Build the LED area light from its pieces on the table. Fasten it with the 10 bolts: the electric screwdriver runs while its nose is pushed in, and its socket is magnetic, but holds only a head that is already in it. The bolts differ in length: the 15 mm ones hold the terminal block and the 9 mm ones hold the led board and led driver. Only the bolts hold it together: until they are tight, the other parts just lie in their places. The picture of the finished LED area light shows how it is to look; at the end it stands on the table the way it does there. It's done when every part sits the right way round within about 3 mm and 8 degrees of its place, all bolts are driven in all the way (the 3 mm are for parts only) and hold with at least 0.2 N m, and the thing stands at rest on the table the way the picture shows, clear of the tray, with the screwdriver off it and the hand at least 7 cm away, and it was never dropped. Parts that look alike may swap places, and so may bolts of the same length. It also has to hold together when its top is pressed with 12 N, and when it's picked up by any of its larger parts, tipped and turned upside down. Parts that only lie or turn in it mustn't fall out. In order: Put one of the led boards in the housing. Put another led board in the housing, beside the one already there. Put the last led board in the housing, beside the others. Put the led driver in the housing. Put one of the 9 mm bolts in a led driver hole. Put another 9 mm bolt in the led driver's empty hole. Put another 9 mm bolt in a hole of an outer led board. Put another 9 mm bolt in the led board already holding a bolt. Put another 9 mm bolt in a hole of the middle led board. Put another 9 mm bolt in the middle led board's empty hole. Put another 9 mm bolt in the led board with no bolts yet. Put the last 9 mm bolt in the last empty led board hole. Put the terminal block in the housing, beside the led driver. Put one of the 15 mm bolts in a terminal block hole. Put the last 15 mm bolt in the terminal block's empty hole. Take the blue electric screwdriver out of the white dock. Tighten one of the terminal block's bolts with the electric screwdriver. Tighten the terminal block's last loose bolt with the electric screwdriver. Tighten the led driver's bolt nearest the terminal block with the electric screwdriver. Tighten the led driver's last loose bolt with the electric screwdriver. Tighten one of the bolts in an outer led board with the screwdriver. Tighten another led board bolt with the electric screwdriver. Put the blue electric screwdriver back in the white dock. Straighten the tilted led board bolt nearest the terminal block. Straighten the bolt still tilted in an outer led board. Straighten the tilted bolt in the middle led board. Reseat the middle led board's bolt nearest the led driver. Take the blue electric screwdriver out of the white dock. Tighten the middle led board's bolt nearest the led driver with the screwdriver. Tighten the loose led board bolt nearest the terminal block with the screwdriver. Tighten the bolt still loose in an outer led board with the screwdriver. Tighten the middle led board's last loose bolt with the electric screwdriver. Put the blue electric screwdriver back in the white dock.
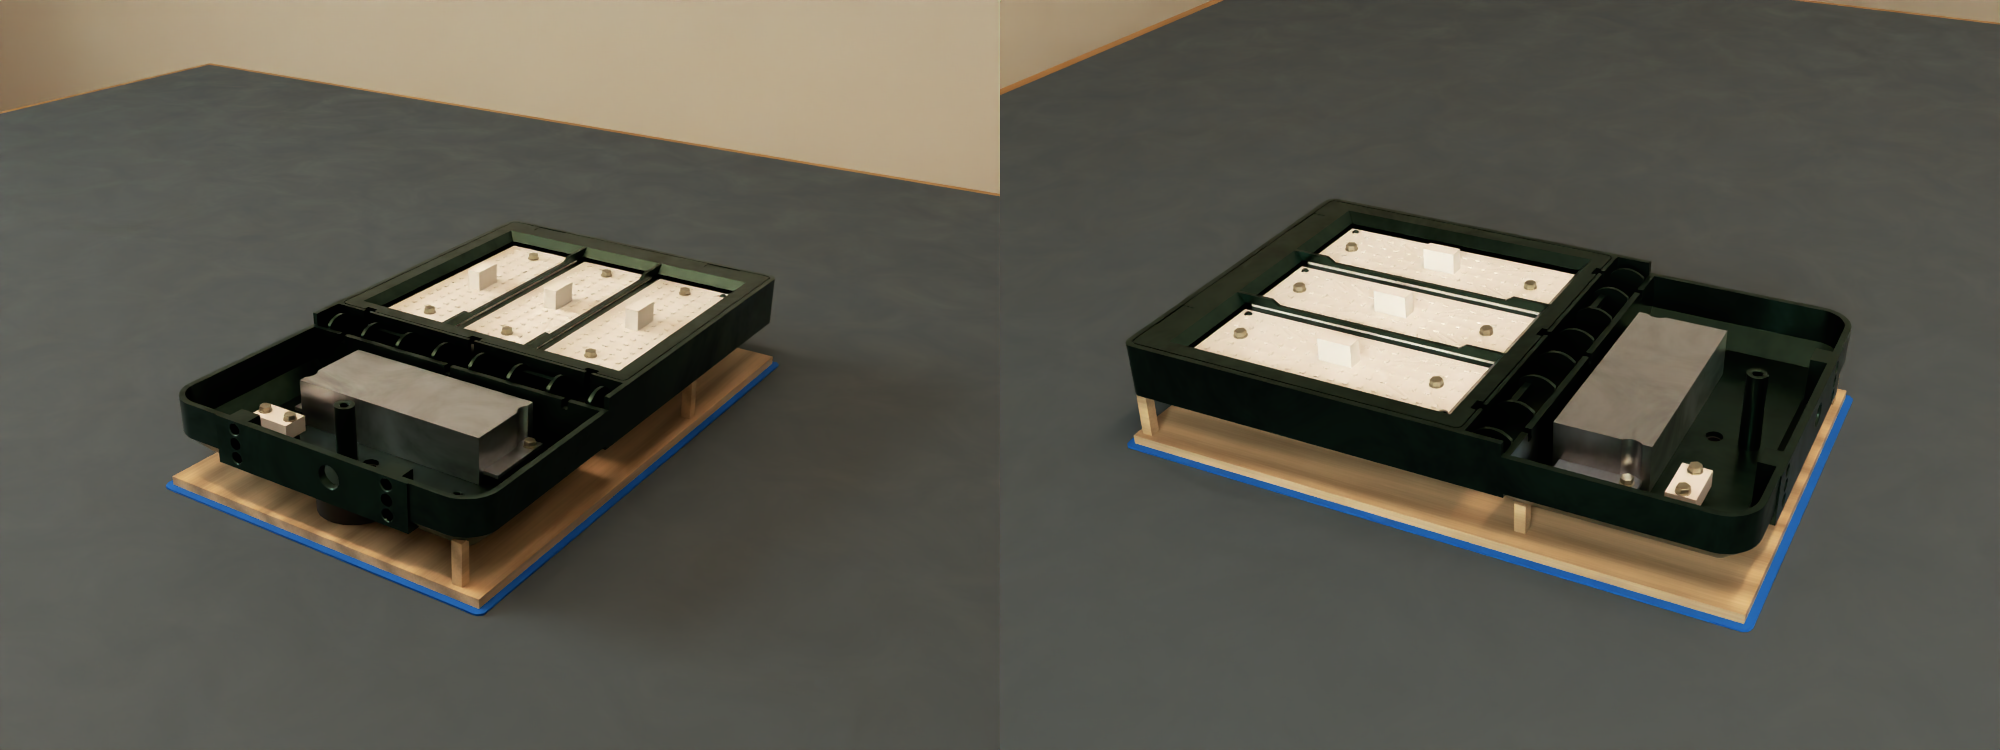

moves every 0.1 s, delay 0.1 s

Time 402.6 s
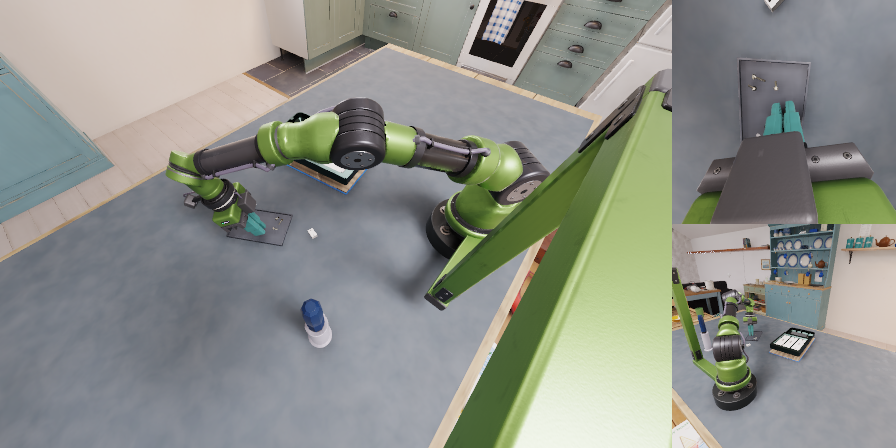C557 R449632337531595501505500400007e504553325

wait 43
R500499500
R500492499
R500483500
R501474507500497501500
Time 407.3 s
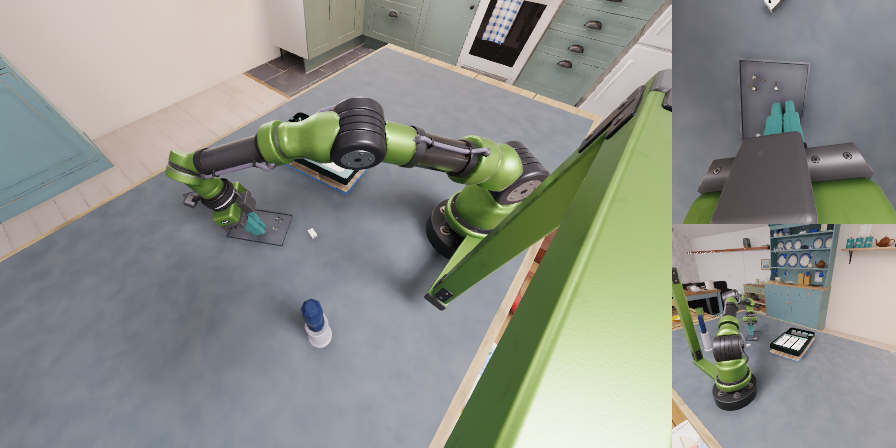C557 R449631337531595501504500400006e505553325

R504469517500494501500
R507475532500491501500
R511485543500488500500e509480519
R513490549499486500500
